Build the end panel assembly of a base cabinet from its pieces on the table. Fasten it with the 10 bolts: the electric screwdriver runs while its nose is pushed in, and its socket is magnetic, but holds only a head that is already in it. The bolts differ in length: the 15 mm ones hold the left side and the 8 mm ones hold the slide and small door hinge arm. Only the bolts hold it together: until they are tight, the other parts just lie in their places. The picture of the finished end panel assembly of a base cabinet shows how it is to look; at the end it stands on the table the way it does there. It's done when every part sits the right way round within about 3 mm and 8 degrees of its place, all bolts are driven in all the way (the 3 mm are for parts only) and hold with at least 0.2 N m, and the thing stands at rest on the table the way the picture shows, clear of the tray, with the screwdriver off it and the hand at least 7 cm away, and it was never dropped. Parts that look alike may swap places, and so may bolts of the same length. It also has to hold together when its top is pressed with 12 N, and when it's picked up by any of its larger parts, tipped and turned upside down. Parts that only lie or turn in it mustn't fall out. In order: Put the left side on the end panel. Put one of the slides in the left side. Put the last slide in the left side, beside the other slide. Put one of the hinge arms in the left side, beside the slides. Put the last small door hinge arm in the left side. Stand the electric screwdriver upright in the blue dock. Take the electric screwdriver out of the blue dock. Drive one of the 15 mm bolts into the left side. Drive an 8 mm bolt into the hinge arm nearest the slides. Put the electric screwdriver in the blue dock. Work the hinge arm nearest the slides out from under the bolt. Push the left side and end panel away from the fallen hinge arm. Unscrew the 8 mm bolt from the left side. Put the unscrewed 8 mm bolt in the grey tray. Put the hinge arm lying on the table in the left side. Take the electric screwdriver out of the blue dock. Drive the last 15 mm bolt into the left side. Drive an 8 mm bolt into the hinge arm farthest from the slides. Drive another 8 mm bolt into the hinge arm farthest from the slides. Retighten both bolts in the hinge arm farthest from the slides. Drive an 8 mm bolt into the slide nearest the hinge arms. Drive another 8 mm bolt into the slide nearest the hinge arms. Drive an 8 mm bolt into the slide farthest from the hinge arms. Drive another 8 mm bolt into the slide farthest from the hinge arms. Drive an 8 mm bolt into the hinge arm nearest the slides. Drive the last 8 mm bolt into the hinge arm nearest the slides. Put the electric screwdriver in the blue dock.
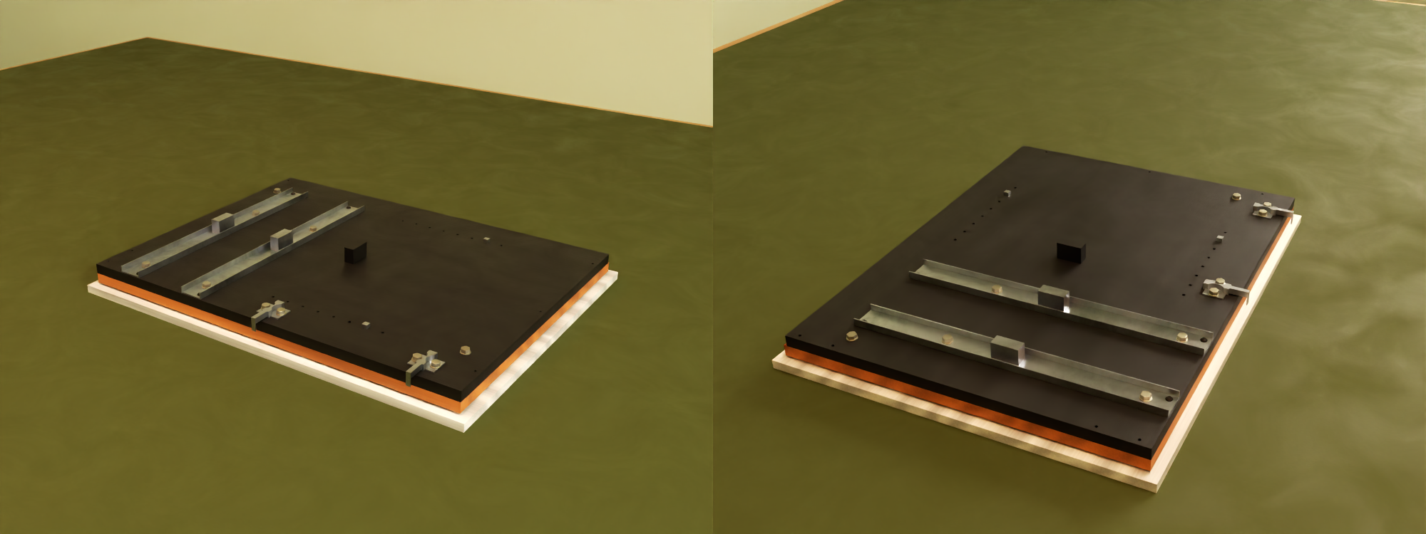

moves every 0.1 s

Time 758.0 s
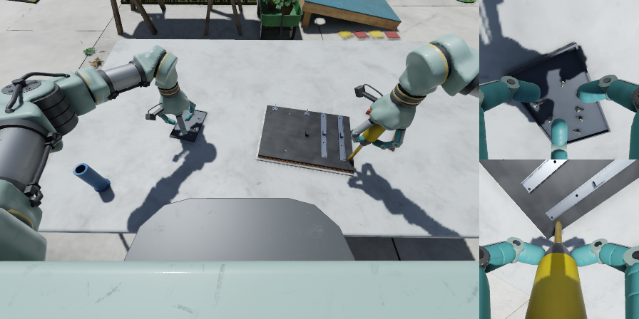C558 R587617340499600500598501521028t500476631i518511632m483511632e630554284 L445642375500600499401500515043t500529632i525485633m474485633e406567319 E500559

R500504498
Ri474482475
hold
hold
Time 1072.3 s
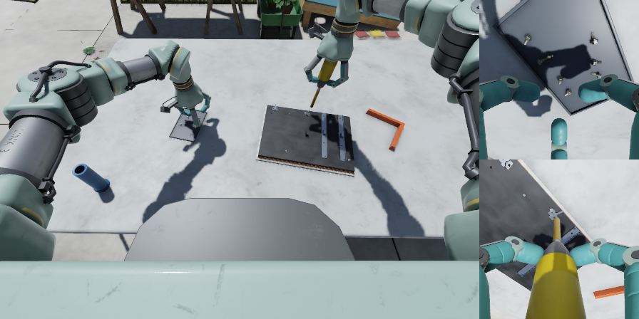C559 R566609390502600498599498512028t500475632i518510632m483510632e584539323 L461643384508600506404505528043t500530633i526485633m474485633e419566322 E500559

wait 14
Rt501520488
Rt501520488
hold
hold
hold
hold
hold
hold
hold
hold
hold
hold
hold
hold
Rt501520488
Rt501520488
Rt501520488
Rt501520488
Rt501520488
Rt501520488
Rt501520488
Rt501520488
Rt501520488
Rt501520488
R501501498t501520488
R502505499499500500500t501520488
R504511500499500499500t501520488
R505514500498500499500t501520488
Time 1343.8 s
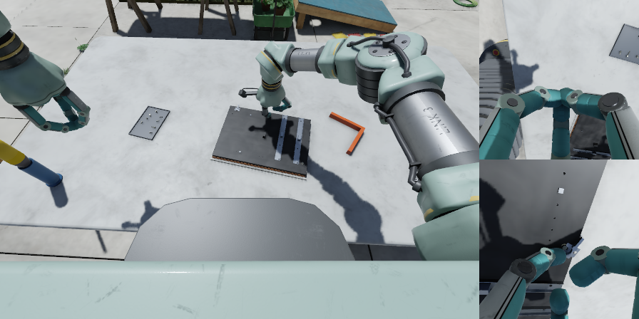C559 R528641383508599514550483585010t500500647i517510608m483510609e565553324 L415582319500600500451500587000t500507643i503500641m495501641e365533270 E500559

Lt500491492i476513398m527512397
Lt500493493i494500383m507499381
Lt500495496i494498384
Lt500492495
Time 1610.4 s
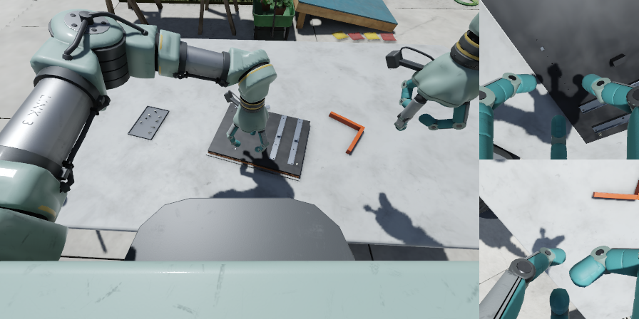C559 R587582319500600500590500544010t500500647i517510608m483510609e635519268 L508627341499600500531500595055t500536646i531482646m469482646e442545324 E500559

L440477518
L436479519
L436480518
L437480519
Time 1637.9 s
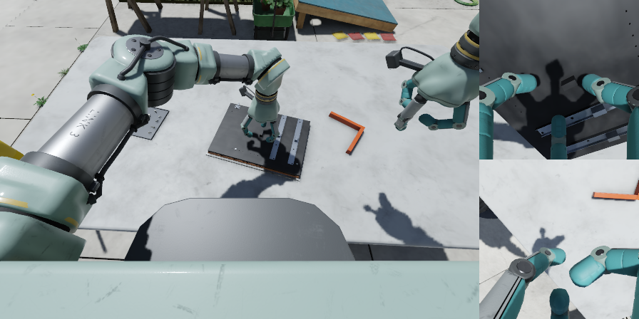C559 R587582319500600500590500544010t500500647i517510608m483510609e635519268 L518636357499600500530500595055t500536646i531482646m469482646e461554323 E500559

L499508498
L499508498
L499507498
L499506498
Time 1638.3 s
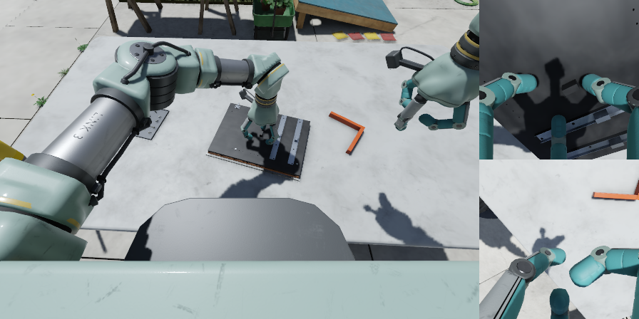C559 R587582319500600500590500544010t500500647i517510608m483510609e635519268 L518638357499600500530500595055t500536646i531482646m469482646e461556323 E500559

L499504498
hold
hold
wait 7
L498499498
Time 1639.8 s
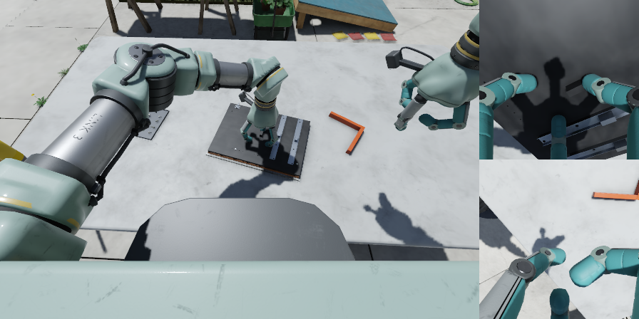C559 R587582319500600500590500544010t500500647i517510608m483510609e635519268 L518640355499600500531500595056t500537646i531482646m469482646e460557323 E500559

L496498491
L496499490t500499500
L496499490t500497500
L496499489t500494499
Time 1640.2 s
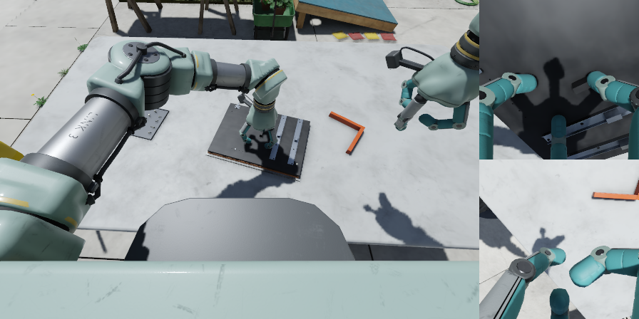C559 R587582319500600500590500544010t500500647i517510608m483510609e635519268 L517640353500600501531500595060t500542647i531482646m469482646e458556323 E500559

L496499489t500492499
L496499488t500489498
L496499488t500488498
L496499488
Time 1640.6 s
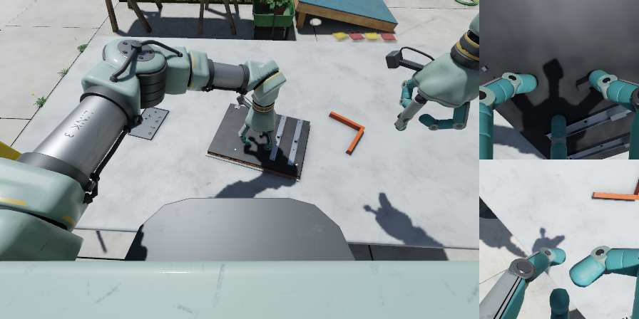C559 R587582319500600500590500544010t500500647i517510608m483510609e635519267 L516639351500600501531499595061t500544647i531482646m469482646e456555323 E500559

L496500487
L496501488t500488498
L497500491t500490498
L497500492
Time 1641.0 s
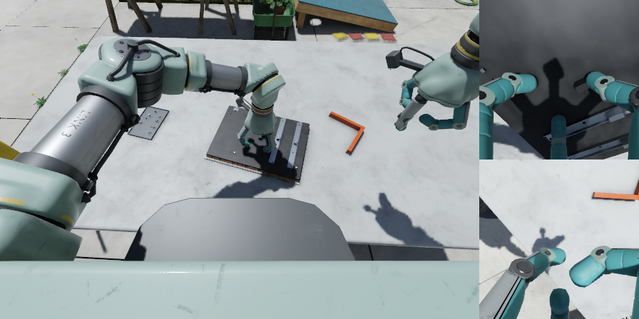C559 R587582319500600500590500544010t500500647i517510608m483510609e635519268 L516639350500600501531499595059t500541647i531482646m469482646e455555323 E500559

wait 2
Lt500489499
hold
Lt500487498
hold
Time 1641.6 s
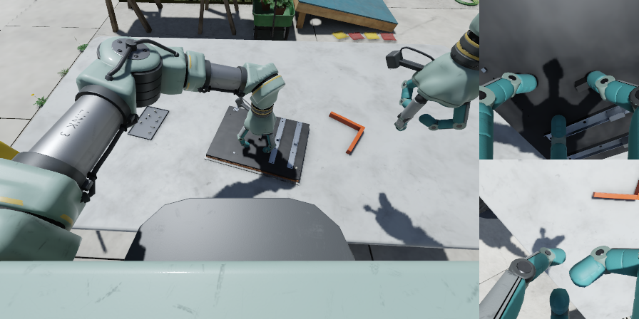C559 R587582319500600500590500544010t500500647i517510608m483510609e635519267 L516639349500600501530499595059t500542648i531482646m469482646e454555323 E500559

Lt500485497
Lt500484497
Lt500486497
L497502492
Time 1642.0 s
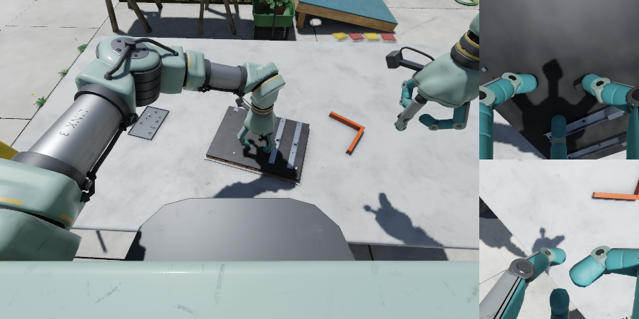C559 R587582319500600500590500544010t500500647i517510608m483510609e635519268 L516638349500600502530498595056t500536647i531482646m469482646e454555323 E500559

L497503491
L496503489
L496504488
L496504486t500489498
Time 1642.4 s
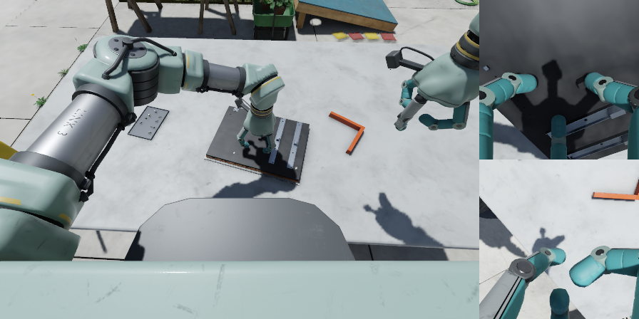C559 R587582319500600500590500544010t500500647i517510608m483510609e635519268 L515638348500600502530498595058t500540647i531482646m469482646e453554323 E500559

L496504485t500487498
L495504484t500485497
L495504484t500482497
L494507483t500483497
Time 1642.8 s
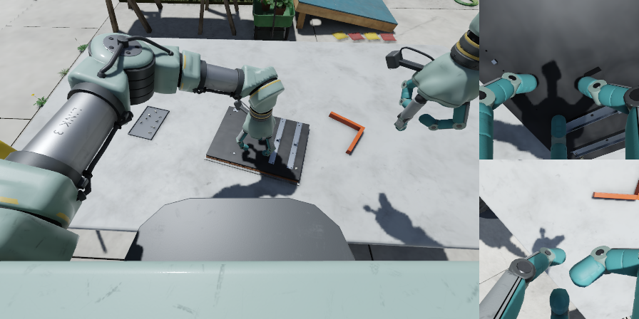C559 R587582319500600500590500544010t500500647i517510608m483510609e635519268 L514639344500600502530499595050t500528645i531482646m469482646e452554324 E500559

L496507489t500499500
L498500495t500508502
L498498496t500510502
hold
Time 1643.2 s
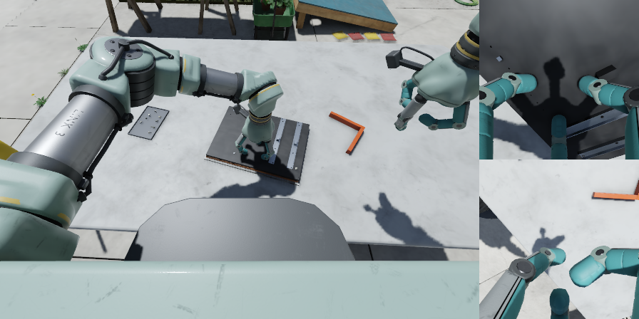C559 R587582319500600500590500544010t500500647i517510608m483510609e635519268 L514640343499600500530500595054t500534646i531482646m469482646e451555324 E500559

hold
hold
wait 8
L500499500
L500499501
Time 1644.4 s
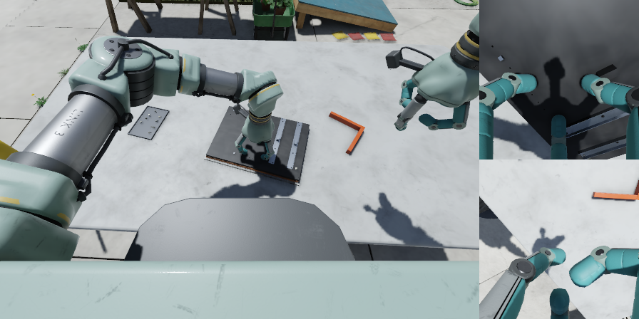C559 R587582319500600500590500544010t500500647i517510608m483510609e635519268 L514640343499600500531500595055t500535646i531482646m469482646e451555324 E500559

L500497502
L500495503
L500491503
L500487502
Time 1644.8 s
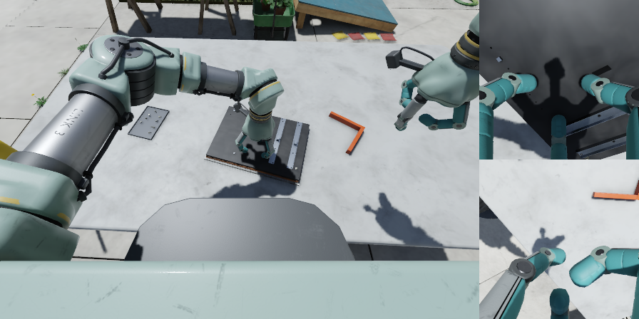C559 R587582319500600500590500544010t500500647i517510608m483510609e635519268 L514639344499600500531500595055t500535646i531482646m469482646e452554324 E500559

L500483501
L499478500
L495472501
L488468503
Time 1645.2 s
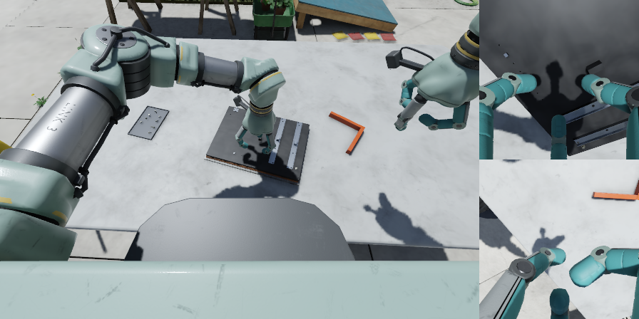C559 R587582319500600500590500544010t500500647i517510608m483510609e635519268 L514632344499600500530500595055t500535646i531482646m469482646e451551324 E500559

L475468507
L461469512
L447472517
L438473521
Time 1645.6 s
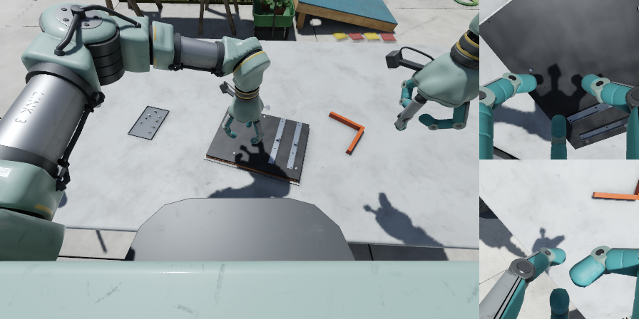C559 R587582319500600500590500544010t500500647i517510608m483510609e635519268 L503623348499600500531500595055t500535646i531482646m469482646e442544324 E500559

L434474523
L433474523
L434475523
L439477520
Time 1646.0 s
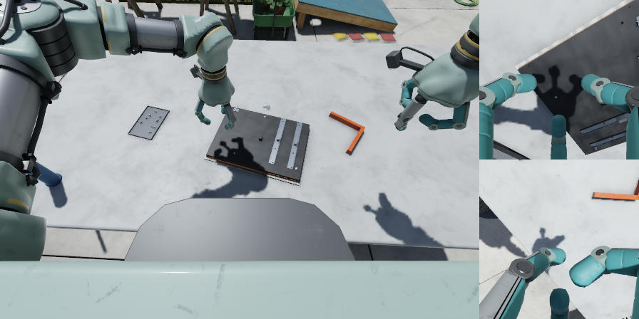C559 R587582319500600500590500544010t500500647i517510608m483510609e636519268 L483616356500600500531500595055t500535646i531482646m469482646e427538322 E500559

L451481516
L465486511
hold
hold
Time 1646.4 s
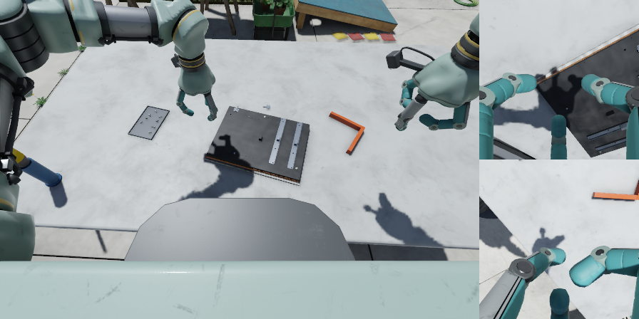C559 R587582319500600500590500544010t500500647i517510608m483510609e636519268 L473612359500600500531500595055t500535646i531482646m469482646e418535319 E500559

hold
hold
hold
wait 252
Rt500494503i501500507m499500506
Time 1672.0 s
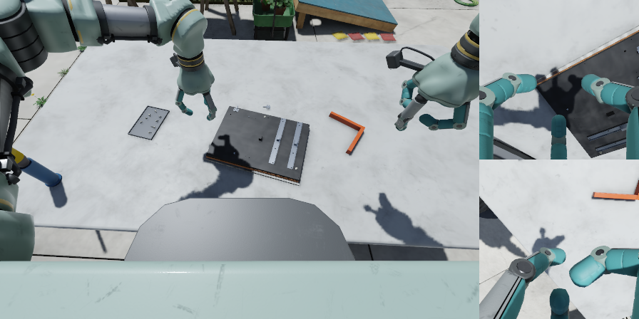C559 R587582319500600500590500544010t500500647i517510608m483510609e636519268 L472612359499600500531500595055t500535646i531482646m469482646e418534319 E500559

Rt500471508i511506526m489506525
Rt500447507i533519538m466519537
Rt500431499i548528531m451528531
Ri544525515m456525515
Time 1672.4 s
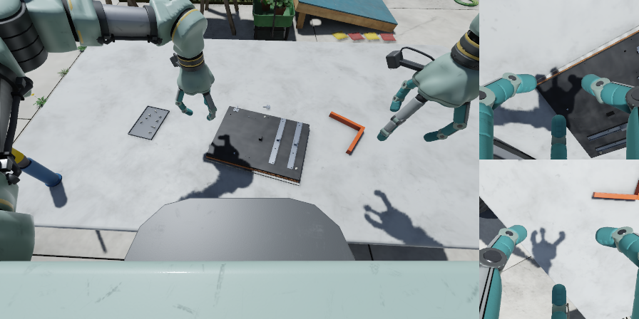C559 R587582319500600500590500544106t500440653i553531648m446531648e636519268 L472612359499600500531500595055t500535646i531482646m469482646e418534319 E500559

Rt500471494
Rt500486495i511506498m490506498
hold
hold
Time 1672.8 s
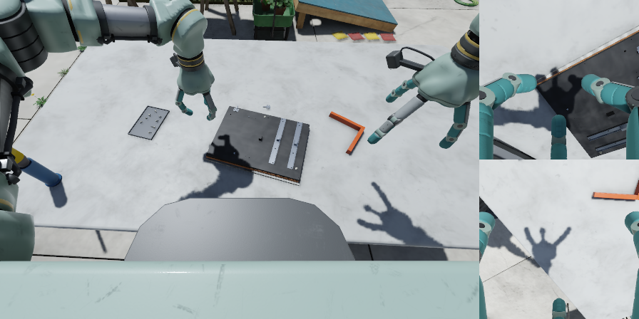C559 R587582319500600500590500544142t500419647i571541647m430541647e636519268 L472612359499600500531500595055t500535646i531482646m469482646e418534319 E500559

Rt500498499
hold
Lt500502501i502499501m498499501
Lt500512503i510494503m489494503
Lt500525504i525486504m475486504
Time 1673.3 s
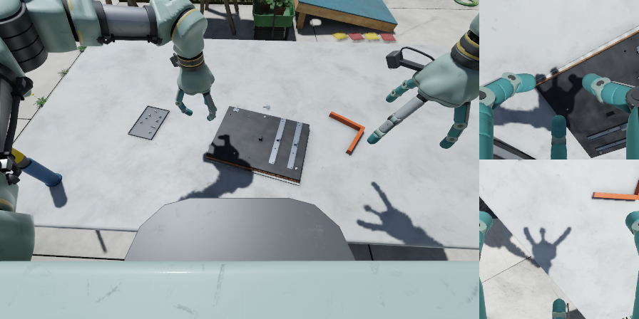C559 R587582319500600500590500544142t500418647i571541646m429541646e636519268 L472612359499600500531500595061t500538648i533481647m467480647e418534319 E500559

Lt500539501i534480501m466481501
Lt500535497i531482497m469483497
Lt500522496
Lt500510497
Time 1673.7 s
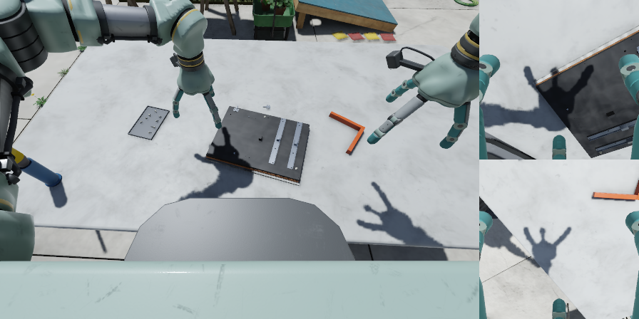C559 R587582319500600500590500544142t500418647i571541646m429541646e636519268 L472612359499600500531500595136t500577648i566462649m434462649e418534319 E500559

hold
Lt500501500
hold
hold
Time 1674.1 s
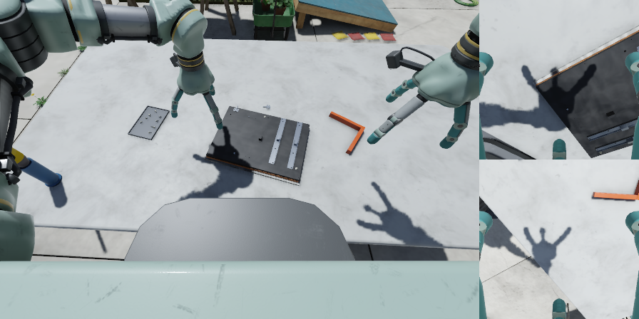C559 R587582319500600500590500544142t500418647i571541646m429541646e636519268 L472612359499600500531500595142t500582647i571459646m429459647e418534319 E500559

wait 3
Rt500508500i493496500m507496500 L497498498t500495500i495503500m504502500
Rt500512500i489494500m511494500 L494498497500498500500
Rt500512500i490494500m510494500 L487496495500496500500t500490500i494504500m509505500
Rt500509500i490495500m510494500 L480494493500492500500t500492502i489506503m511506503
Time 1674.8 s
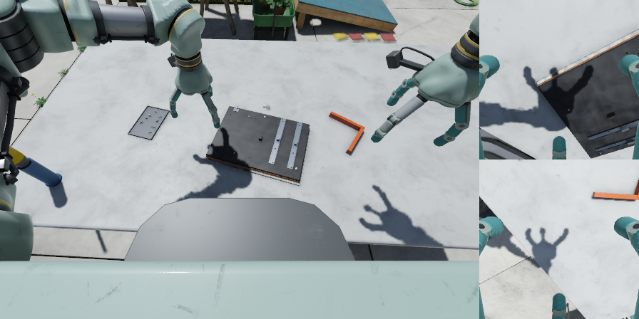C559 R587582319500600500590500544124t500430647i561535647m440535647e636519268 L471612359499600500528500596132t500574647i565463647m436463647e417534318 E500559

Rt500506500i490494500m510494500 L470490490500488500500t500482503i475514504m525514504
Rt500505500i490494500m510494500 L461487486500484500500t500469501i458524499m541523499
Rt500505500i490494500m510494500 L451484483500480500500t500471500i462522496m538522496
Rt500507500i490494500m510494500 L444483481500477500500t500468494i463522487m538522487
